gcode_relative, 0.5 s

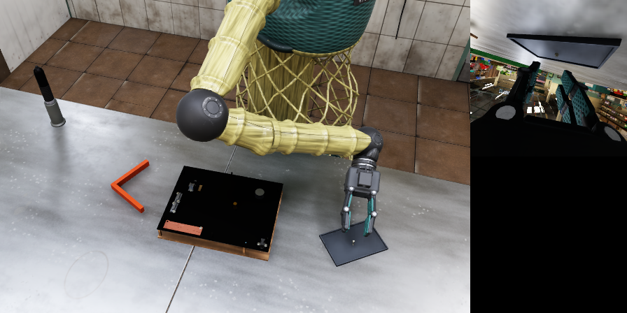R 651 -354 819, 65 -65 -39, 70 72 -2, 42. Base. Camera 1038 -957 1762, -58 36 -73, 53 85 0

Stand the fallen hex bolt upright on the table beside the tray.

G91 G1 X-0.6 Y0.6 Z-4.8 A0.6 B-0.9 C-0.6 S41.9
